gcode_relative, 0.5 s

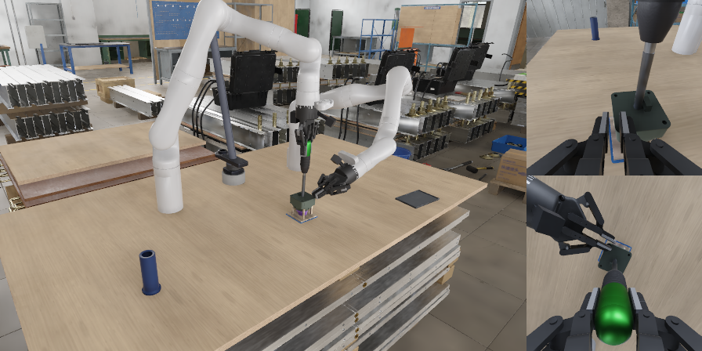R 405 12 256, 3 1 -100, 34 -94 0, 32. L 445 52 95, -16 -91 -37, -98 17 0, 12. Camera 1218 -855 645, -71 59 -38, 64 77 1

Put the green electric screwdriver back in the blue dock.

T1 G91 G1 X0.5 Y0.1 Z14.2 A0.0 B0.0 C0.0 S22.8
